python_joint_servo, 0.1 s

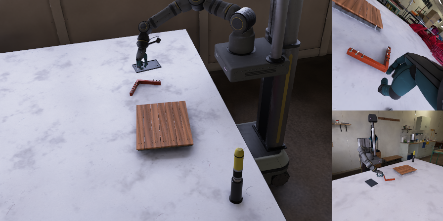R joints 50 72 49 68 -8 51 -73, 570 -81 816, -9 13 -99, 63 78 4, 5, tips 15 27 91, 15 52 91, 5 36 62. Torso joints 534. Base. Camera 687 1652 1802, -10 -80 -59, -98 17 -6
arm.servo_j([0.869, 1.250, 0.862, 1.178, -0.134, 0.885, -1.269])
arm.gripper.move(0.005)
arm.move_thumb(0.015, 0.027, 0.091)
arm.move_index(0.015, 0.052, 0.091)
arm.move_middle(0.005, 0.036, 0.062)
torso.move(0.534)
base.move(0.000, 0.000, 0.000)

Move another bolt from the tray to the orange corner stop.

arm.servo_j([1.016, 1.124, 0.796, 1.369, -0.080, 0.763, -1.095])
arm.move_thumb(0.014, 0.026, 0.091)
arm.move_middle(0.005, 0.036, 0.063)
